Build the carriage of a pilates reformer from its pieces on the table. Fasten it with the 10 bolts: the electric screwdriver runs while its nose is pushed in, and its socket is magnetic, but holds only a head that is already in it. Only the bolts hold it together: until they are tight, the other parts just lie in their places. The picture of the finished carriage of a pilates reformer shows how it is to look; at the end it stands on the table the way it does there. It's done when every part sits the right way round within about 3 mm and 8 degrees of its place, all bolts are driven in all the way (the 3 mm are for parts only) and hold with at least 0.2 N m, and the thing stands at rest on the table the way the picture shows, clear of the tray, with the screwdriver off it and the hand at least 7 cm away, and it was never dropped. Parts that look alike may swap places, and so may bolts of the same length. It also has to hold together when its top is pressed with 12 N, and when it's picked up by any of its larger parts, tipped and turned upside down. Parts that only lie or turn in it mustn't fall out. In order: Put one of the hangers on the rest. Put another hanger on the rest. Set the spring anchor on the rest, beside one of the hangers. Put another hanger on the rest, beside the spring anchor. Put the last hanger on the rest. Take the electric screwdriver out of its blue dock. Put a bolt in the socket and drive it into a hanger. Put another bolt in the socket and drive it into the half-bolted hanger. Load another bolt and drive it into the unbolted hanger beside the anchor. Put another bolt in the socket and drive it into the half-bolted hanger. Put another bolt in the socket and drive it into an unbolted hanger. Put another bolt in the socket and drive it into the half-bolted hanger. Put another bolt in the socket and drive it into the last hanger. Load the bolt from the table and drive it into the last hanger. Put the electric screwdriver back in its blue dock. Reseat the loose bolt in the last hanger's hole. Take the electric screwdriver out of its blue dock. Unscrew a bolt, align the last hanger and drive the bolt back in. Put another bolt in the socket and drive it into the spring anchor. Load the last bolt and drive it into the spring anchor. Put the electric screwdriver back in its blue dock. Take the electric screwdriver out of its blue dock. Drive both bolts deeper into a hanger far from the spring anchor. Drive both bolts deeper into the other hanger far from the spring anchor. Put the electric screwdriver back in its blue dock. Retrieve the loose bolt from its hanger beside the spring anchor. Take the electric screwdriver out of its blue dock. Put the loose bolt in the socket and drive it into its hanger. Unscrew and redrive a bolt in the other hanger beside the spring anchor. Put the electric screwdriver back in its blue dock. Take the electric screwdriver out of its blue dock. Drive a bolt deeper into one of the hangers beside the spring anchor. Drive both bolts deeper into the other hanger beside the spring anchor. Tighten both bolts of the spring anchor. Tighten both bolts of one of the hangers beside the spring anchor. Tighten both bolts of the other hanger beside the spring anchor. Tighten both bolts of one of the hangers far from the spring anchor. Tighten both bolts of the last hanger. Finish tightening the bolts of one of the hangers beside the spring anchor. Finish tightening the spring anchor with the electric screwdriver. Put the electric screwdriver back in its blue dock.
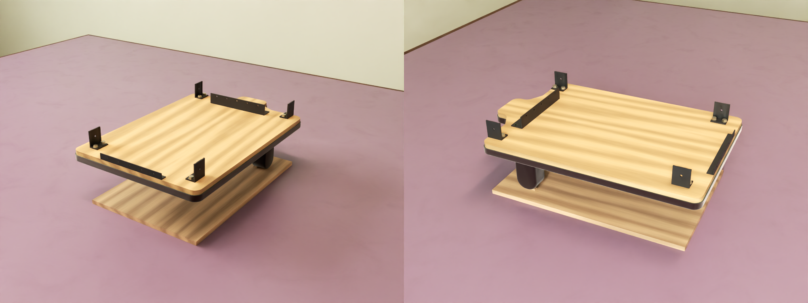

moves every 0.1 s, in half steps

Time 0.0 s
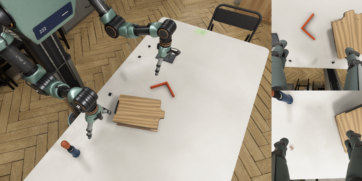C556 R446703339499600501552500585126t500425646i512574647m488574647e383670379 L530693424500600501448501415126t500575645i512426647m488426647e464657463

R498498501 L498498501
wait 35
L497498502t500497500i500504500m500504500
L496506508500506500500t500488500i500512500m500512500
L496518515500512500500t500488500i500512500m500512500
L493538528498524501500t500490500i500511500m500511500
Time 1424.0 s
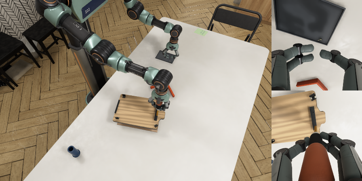C556 R522716368499600499595500470018t500478645i512515646m488512646e454653410 L554760500489599489597508478011t500515629i512486631m488487631e490681540

hold
hold
hold
hold
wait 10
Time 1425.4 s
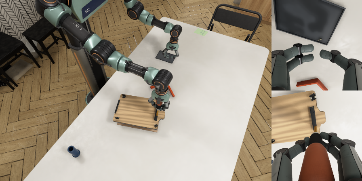C556 R522716368499600499595500470018t500478645i512515646m488512646e454653410 L554760500489599489597508478011t500515629i512486631m488487631e490681540

hold
hold
hold
hold
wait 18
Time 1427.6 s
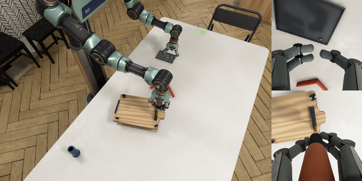C556 R522716368499600499595500470018t500478645i512515646m488512646e454653410 L554760500489599489597508478011t500515629i512486631m488487631e490681540

hold
hold
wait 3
R496496501
R494500499
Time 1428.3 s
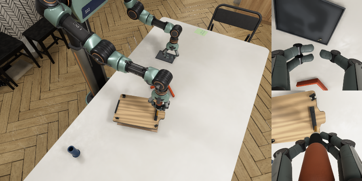C556 R522716368499600499595500470018t500478645i512515646m488512646e454653410 L554760500489599489597508478011t500515629i512486631m488487631e490681540

R493506500
R493512500
R494516502
R496512501
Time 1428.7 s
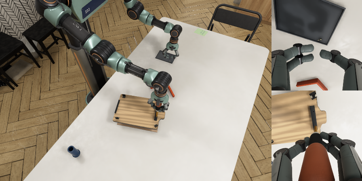C556 R521719368499600500595501470018t500478645i512515646m488512646e453653410 L554760500489599489597508478011t500515629i512486631m488487631e490681540

R497506502
R498500501
hold
hold
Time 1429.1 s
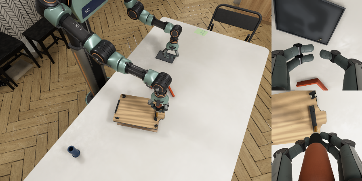C556 R521720368499600499595500470018t500478645i512515646m488512646e454652409 L554760500489599489597508478011t500515629i512486631m488487631e490681540

hold
hold
hold
hold
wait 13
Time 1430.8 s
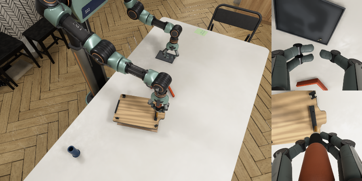C556 R521720368499600499595500470018t500478645i512515646m488512646e454652409 L554760500489599489597508478011t500515629i512486631m488487631e490681540

hold
hold
hold
hold
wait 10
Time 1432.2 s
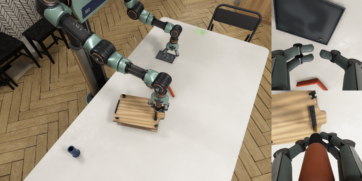C556 R521720368499600499595500470018t500478645i512515646m488512646e454652409 L554760500489599489597508478011t500515629i512486631m488487631e490681540

hold
hold
R494498502
R492500503
R492500503
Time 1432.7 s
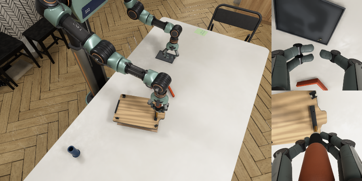C556 R521721368499600499595500470018t500478645i512515646m488512646e453653410 L554760500489599489597508478011t500515629i512486631m488487631e490681540

R495500504
hold
R497498502
hold
R496498501
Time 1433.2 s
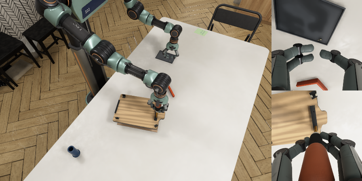C556 R521722368499600500595501470018t500478645i512515646m488512646e453653410 L554760500489599489597508478011t500515629i512486631m488487631e490681540

hold
R493498500
hold
R497498502
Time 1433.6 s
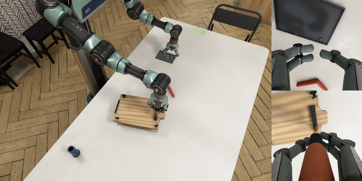C556 R520722368499600499595500470018t500478645i512515646m488512646e453654410 L554760500489599489597508478011t500515629i512486631m488487631e490681540

hold
hold
hold
R498500501
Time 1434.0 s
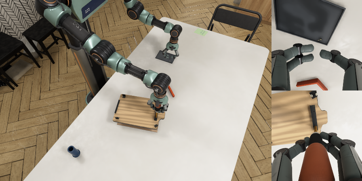C556 R520722368499600499595501470018t500478645i512515646m488512646e453653410 L554760500489599489597508478011t500515629i512486631m488487631e490681540

hold
R496500501
hold
hold
